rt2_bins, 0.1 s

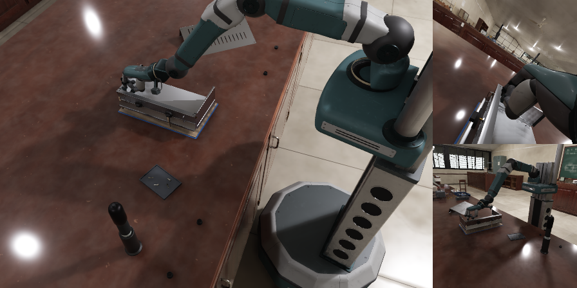R 789 226 91, 40 24 -89, 90 8 42, 0, tips 21 44 80, 16 56 127, 6 43 74. Base. Camera 13 847 944, 34 -53 -78, -84 -53 -1

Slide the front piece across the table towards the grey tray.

0 124 135 128 130 129 130 255 128 128 128 128 126 127 128 128 128 128 128 128
